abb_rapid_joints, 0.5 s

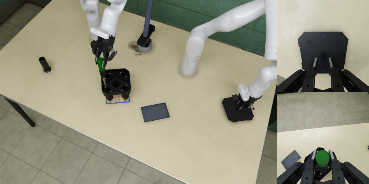R joints 29 15 -33 95 42 64 97, 448 -30 1097, 53 -5 -85, -12 -99 -1, 31. L joints -94 39 -37 113 32 42 94, 205 682 830, 0 -6 -100, -83 -56 3, 27. Camera 1017 433 1987, -47 -22 -85, -43 90 1
T_ROB_R: MoveAbsJ [28.8,15.1,-32.9,95.0,42.1,64.0,97.1], vmax, fine, tool0;
T_ROB_R: g_MoveTo 30.6;
T_ROB_L: MoveAbsJ [-94.0,38.6,-36.9,113.4,31.8,41.9,93.7], vmax, fine, tool0;
T_ROB_L: g_MoveTo 26.5;

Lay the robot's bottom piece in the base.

T_ROB_R: MoveAbsJ [28.5,14.6,-33.1,93.6,41.4,65.3,98.3], vmax, fine, tool0;
T_ROB_R: g_MoveTo 0.0;
T_ROB_L: MoveAbsJ [-92.3,41.1,-34.1,114.9,34.4,37.5,91.5], vmax, fine, tool0;
T_ROB_L: g_MoveTo 21.7;
